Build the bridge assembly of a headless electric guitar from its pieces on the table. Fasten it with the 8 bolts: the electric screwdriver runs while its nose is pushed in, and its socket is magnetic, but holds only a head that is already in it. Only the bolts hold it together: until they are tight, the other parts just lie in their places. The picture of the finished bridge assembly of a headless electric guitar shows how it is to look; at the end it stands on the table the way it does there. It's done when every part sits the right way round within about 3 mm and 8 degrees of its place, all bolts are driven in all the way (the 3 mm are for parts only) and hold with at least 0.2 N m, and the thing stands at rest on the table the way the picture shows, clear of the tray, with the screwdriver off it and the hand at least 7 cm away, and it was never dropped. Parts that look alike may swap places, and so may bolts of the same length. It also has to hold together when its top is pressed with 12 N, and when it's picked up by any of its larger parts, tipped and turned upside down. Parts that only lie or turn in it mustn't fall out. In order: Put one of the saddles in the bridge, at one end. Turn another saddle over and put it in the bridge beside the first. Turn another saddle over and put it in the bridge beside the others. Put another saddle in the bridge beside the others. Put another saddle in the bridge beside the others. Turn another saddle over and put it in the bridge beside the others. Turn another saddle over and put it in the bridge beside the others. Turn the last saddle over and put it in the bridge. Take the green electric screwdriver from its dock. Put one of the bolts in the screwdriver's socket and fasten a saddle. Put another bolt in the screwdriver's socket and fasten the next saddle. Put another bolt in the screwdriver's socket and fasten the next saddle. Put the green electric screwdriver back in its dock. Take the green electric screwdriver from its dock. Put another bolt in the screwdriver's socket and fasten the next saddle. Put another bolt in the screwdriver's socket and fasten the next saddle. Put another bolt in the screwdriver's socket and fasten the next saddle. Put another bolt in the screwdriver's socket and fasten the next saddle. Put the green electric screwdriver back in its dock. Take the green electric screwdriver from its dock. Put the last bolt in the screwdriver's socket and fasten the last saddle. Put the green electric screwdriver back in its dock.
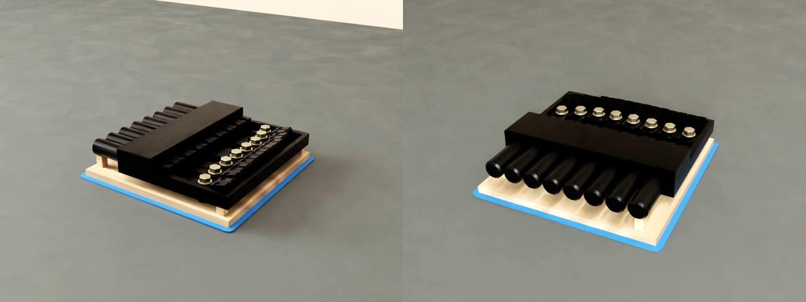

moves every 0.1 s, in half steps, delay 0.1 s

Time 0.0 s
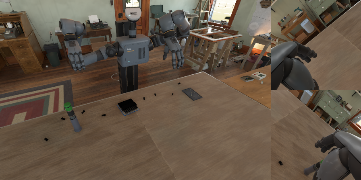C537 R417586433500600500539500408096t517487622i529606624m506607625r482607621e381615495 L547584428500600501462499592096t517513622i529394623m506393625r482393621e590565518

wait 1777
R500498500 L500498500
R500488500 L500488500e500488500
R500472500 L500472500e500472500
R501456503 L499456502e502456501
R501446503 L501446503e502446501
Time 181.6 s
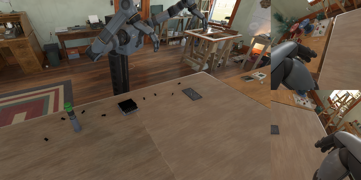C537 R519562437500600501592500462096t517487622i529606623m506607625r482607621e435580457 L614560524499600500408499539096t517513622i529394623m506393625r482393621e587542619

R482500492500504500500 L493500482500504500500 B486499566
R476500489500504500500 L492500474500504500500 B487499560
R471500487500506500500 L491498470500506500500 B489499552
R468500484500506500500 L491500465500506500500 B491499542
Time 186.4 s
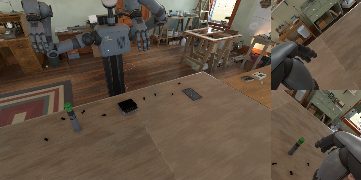C537 R372563438500600500537500407096t517487622i529606623m506607625r482607621e336591501 L501560431500600501464499593096t517513622i529394623m506393625r482393621e546541521

R497500503 L497498501 B546500501
R495498507 L495498502 B534500501
R494498508 B520500501
L495494511
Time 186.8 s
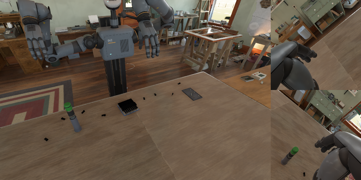C537 R380563419500600500538500407096t517487622i529606623m506607625r482607621e344591483 L510561412499600501463498593096t517513622i529394623m506393625r482393621e553541502

R494496513 L495492511
R493496512500502500500 L492494508
L494500499
hold
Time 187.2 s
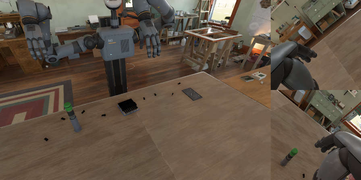C537 R380562419500600500538500407096t517487622i529606623m506607625r482607621e345592480 L510559412500600501463499593096t517513622i529394623m506393625r482393621e554541501

R502502496
hold
L502496505
R502498501
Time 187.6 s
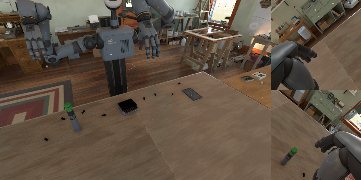C537 R380563418500600500537500407096t517487622i529606623m506607625r482607621e345592481 L509560411500600501463499593096t517513622i529394623m506393625r482393621e554541500

L502500501
R500500500 L501502498
hold
R499500502
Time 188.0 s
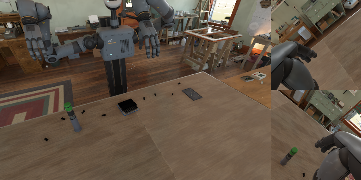C537 R380562419500600500537500407096t517487622i529606623m506607625r482607621e344592481 L509560411500600501463499593096t517513622i529394623m506393625r482393621e554541500

L499498502
hold
hold
hold
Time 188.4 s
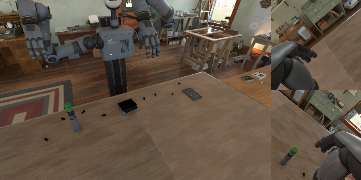C537 R379562419500600500537500407096t517487622i529606623m506607625r482607621e344592481 L509560411500600501463499593096t517513622i529394623m506393625r482393621e554541500

hold
hold
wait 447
Lm500512501r501507501
Lm500543489r503532498
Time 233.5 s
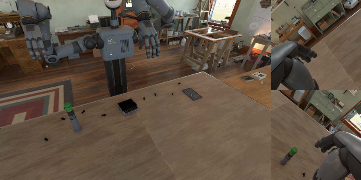C537 R379563419500600500537500407096t517487622i529606623m506607625r482607621e345592481 L509560411500600501463499593096t517513622i529394623m506393625r482393621e554541500

Li500501500m500559465r505561475
Lm500545456r504557450
Lm500521465r502532453
hold
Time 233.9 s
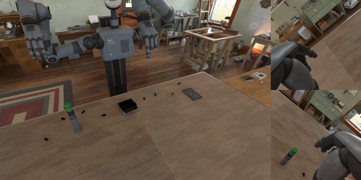C537 R379563419500600500537500407096t517487622i529606623m506607625r482607621e345592481 L509560411500600501463499593072t517513622i529395624m506453587r487459586e554541500

Lm500502493r500501492
Lm500500496r500500495
Lm500500497
Lr500499497
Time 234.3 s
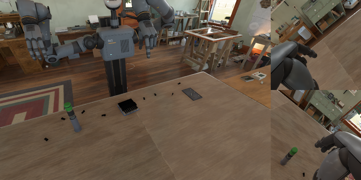C537 R379563419500600500537500407096t517487622i529606623m506607625r482607621e345592481 L509560411500600501463499593071t517513622i529395624m506456576r487460568e554541500

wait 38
L500500500
L496502500500500504500
L492504499498498510500
L487508499497496516500
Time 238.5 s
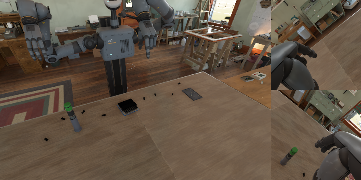C537 R379563419500600500537500407096t517487622i529606623m506607625r482607621e345592481 L508560411497600501463498593071t517513622i529395624m506456575r487460567e554541500

L483510499497496521500
L476510500497494527500
L470510500498492534500e515516505
L465510500497490540500
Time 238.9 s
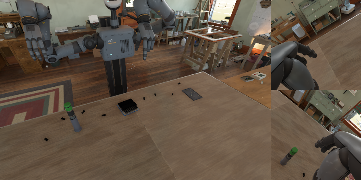C537 R379563419500600500537500407096t517487622i529606623m506607625r482607621e345592481 L503562411480598498460494591071t517513622i529395624m506456575r487460567e556545500

L462508503499488548500
L461504505500486555500e525530509
L462498507504482561500
L461490509508480567500
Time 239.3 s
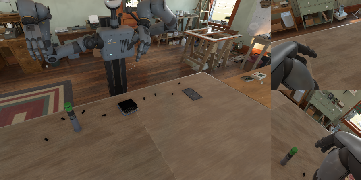C537 R379563419500600500537500407096t517487622i529606623m506607625r482607621e345592481 L494562411447585494456478587071t517513622i529395624m506456575r487460567e560550501

L463484510511476573500e527538514
L469476510515474579500
L477468512520472583500e530542522
L488460512527470588500
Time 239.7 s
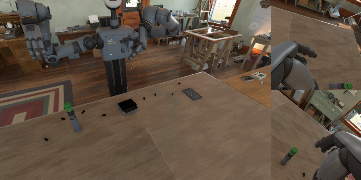C537 R379563419500600500537500407096t517487622i529606623m506607625r482607621e345592481 L486556413412545487461447575071t517513622i529395624m506456575r487460567e566558504

L499454513534470592500
L513450510540468597500e530548531
L527450508545468601500
L543452506552470604500
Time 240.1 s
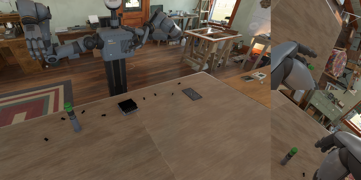C537 R379562419500600500537500407096t517487622i529606623m506607625r482607621e344592481 L488545414406486468495413550071t517513622i529395624m506456575r487460567e572568510

L559458504558472607500
L573466504562474611500e525546546
L584478502565478614500
L591492501567480615500
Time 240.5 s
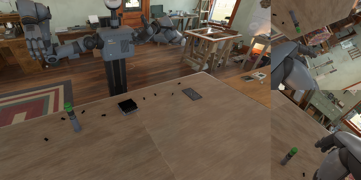C537 R379563419500600500537500407096t517487622i529606623m506607625r482607621e344592481 L504536413446447434559421516071t517513622i529395623m506456575r487460567e577577518

L598506500571482617500
L600520503572486619500
L598536506570488623500
L593550508570488623500
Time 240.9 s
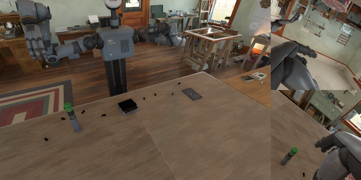C537 R379563419500600500537500407096t517487622i529606623m506607625r482607621e345592481 L526541413498468405600492500071t517513622i529395623m506456575r487460567e582585530

L589564511569486625500
L583576515568484624500
L576586521563482624500e503522563
L574596526561476623500
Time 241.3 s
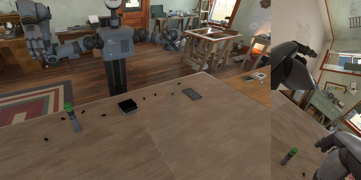C537 R379563419500600500537500407096t517487622i529606623m506607625r482607621e345592481 L543557417511527404567569527071t517513622i529395623m506456575r487460567e584591543

L573606532558470620500e499510565
L574620541557460617500
L579632553557448613500e495500570
L585638566555440599500
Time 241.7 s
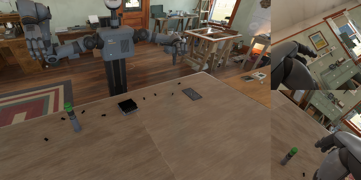C537 R379563419500600500537500407096t517487622i529606623m506607625r482607621e345592481 L558581425488566426484572567071t517513622i529395623m506456575r487460567e583594557

L585634579551434582500e492484567
L581628588548432565500
L577618598545432551500e489476554
L569606605541432540500e490470548
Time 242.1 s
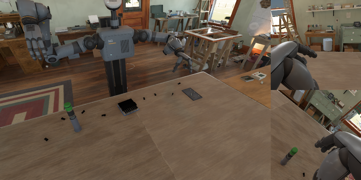C537 R380562419500600500537500407096t517487622i529606623m506607625r482607621e345592481 L575609442476579444423520560071t517513622i529395623m506456575r487460567e581592572

L561598610541434531500e490470542
L550588614539436526500e491472535
L541572614538440519500e491466531
L530564614537444514500e491468525
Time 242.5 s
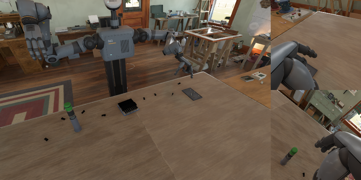C537 R380563419500600500537500407096t517487622i529606623m506607625r482607621e344592481 L587629466480588457402487518071t517513622i529395623m506456575r487460567e579587582

L524550609534446508500e494466519
L517544606532450506500e495470515
L511534599531456503500e495472511
L508524591529460500500e496470509
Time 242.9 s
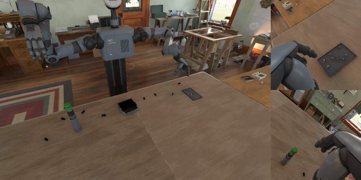C537 R379563419500600500537500407096t517487622i529606623m506607625r482607621e345592481 L593640489487595472405480476071t517513622i529395623m506456575r487460567e577581587

L505520583527464499500e498472505
L503514573523468497500e498478504
Re499502493 L500508564521474496500
L499504556519478496500e497482501
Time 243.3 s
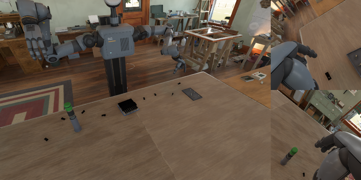C537 R379562419500600500537500407096t517487622i529606623m506607625r482607621e345591482 L594644506494599487415488449071t517513622i529395623m506456575r487460567e576576590

L499502546518482495500
L500498535513486495500e501474494
L499500528510490498500
L498500519507494499500
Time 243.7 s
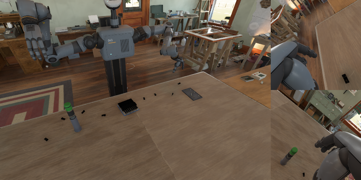C537 R379563419500600500537500407096t517487622i529606623m506607625r482607621e345592481 L594644516498600497422497438071t517513622i529395623m506456575r487460567e575573590

L500498509
L501500503503498499500
hold
hold
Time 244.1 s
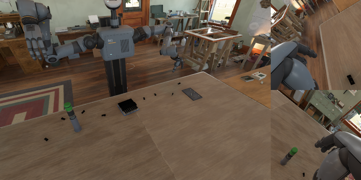C537 R380562419500600500537500407096t517487622i529606623m506607625r482607621e345592481 L594644517499600500423499436071t517513622i529395623m506456575r487460567e575573590

hold
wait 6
L500506500t500495502i499510502
L500520500t500489502i499516500e501488492
L502528501i499515498
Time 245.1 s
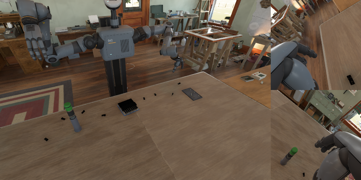C537 R379562419500600500537500407096t517487622i529606623m506607625r482607621e345592481 L594645517499600500423499436069t517512622i529397624m506456575r487460567e575573590

L500530500t500490500i499512492
L501528498t500491496i499511486
L499530502t500490491i499511487e508474477
L497530501t500488485i499510492
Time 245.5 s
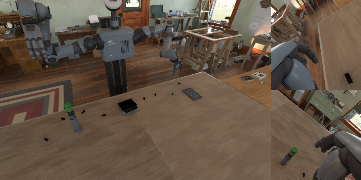C537 R380562419500600500537500407096t517487622i529606623m506607625r482607621e345592480 L594651517499600500423499436045t517498623i527418617m506456575r487460567e576569586

L499532497t500489487i499510497e507442450
L499532497t500489492i499510500e498414420
L500530500t500489497i500505500e492412409
L500530500t500489499i500504500
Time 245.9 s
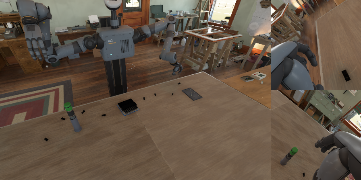C537 R380562419500600500537500407096t517487622i529606623m506607625r482607621e345592481 L594658517499600500423500436024t517484608i526431609m506456575r487460567e577556574

L497532501t500498499i500503498m500500499
L500532500t501495498i500508496m500500497r500500497
L500530500t501490496i499513494
L500524500t501487496i499513495m500500497r500500497
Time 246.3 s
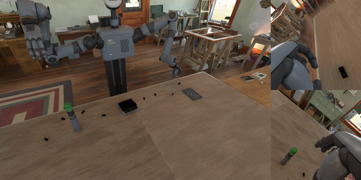C537 R379563419500600500537500407096t517487622i529606623m506607625r482607621e345592481 L594665518499600500423500436013t517475607i526437607m506456574r487460566e576548560

Lt501490497i500507498m500500497r500500497
L500502500t499506503i501489505m500500503r500500503
Li501487506
hold
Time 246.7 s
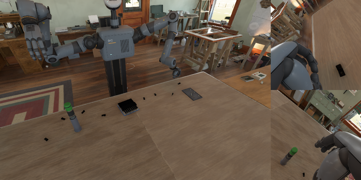C537 R379563419500600500537500407096t517487622i529606623m506607625r482607621e345592481 L594668517499600500423500436000t518464604i525446604m506456571r487460563e576548556

hold
hold
hold
hold
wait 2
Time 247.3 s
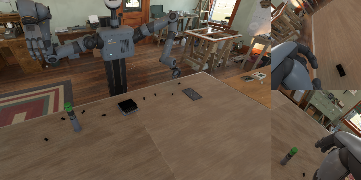C537 R379563419500600500537500407096t517487622i529606623m506607625r482607621e345592481 L594668518499600500423499436011t517473607i526435609m506456575r487460567e576548556

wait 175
L500498500
L503492499500508500500
L505484498500516500500
L508482497500524500500
L508484497500530500500
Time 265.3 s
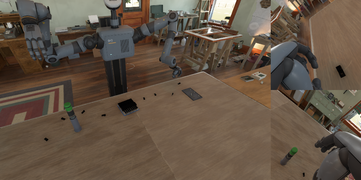C537 R379563419500600500537500407096t517487622i529606623m506607625r482607621e345592481 L594665517499600500419499442011t517473607i526435609m506456575r487460567e576548560

L510488498500534500500e502522564
L507492494498536499500
L508494492498536499500
L509496495500536500500
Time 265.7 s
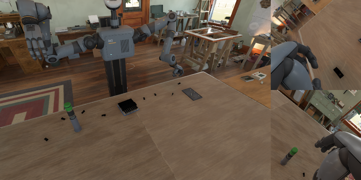C537 R380562419500600500537500407096t517487622i529606623m506607625r482607621e345592481 L596663516499600500406499465011t517473607i526435609m506456575r487460567e576551571

L510498498500534500500
L511500496500534500500
L512500497500534500500
L512500499500534500500
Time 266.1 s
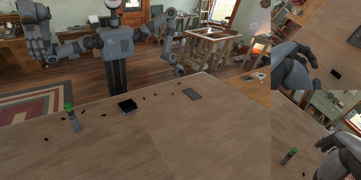C537 R379563419500600500537500407096t517487622i529606623m506607625r482607621e345592481 L598663515499600500401499490011t517473607i526435609m506456575r487460567e573543567

L511500496500536500500
L509500495500536500500
L511500496497534501500
L511500496497534501500e496498518
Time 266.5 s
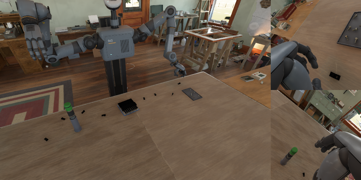C537 R379563419500600500537500407096t517487622i529606623m506607625r482607621e345592481 L599663515499600501401499516011t517473607i526435609m506456575r487460567e571539566

L510500498500534500500
L508500497500534500500
L511500496500536500500
L511502494500536500500
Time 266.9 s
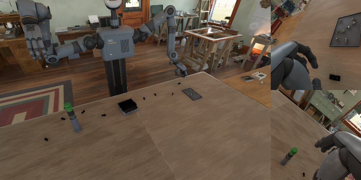C537 R380562419500600500537500407096t517487622i529606623m506607625r482607621e345592481 L601663515499600500409499541011t517473607i526435609m506456575r487460567e570538569

L511508494499534502500
L511516494499534502500
L511524496500534500500
L511532496500534500500
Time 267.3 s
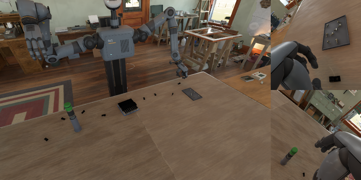C537 R379563419500600500537500407096t517487622i529606623m506607625r482607621e345592481 L603665514499600501423499564011t517473607i526435609m506456575r487460567e571542574

L508540497500528500500
L505544498499520502500
L501530498499510502500
L500510500
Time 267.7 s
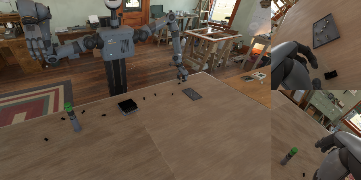C537 R380562419500600500537500407096t517487622i529606623m506607625r482607621e345592481 L605674514499600501436499577011t517473607i526435609m506456575r487460567e575552578

hold
hold
hold
hold
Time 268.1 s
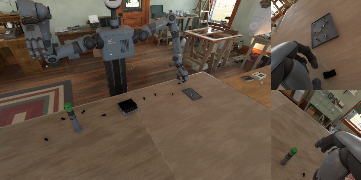C537 R379563419500600500537500407096t517487622i529606623m506607625r482607621e345592481 L605674514499600501436499577011t517473607i526435609m506456575r487460567e576553578

hold
hold
hold
hold
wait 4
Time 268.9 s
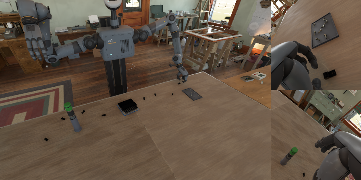C537 R379562419500600500537500407096t517487622i529606623m506607625r482607621e345592481 L605674514499600501436499577011t517473607i526435609m506456575r487460567e576553578

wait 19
L497502497
L493506495
L491508496
L493508497
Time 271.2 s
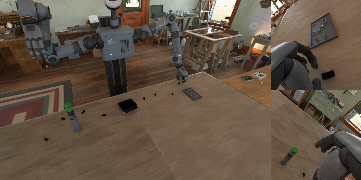C537 R379563419500600500537500407096t517487622i529606623m506607625r482607621e345592481 L604675513499600501436499577011t517473607i526435609m506456575r487460567e576554578

L493506495
L493506495
L493506495
L495508496
